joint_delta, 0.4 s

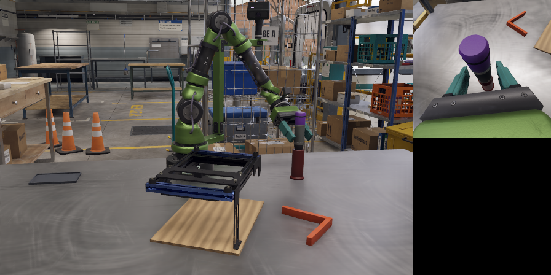R joints -45 14 6 132 -96 66 -60, 347 147 144, 73 -38 -58, -46 -89 0, 62. Camera 859 -1052 431, -58 78 -22, 80 60 0

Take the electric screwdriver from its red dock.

R499500500500500501500462
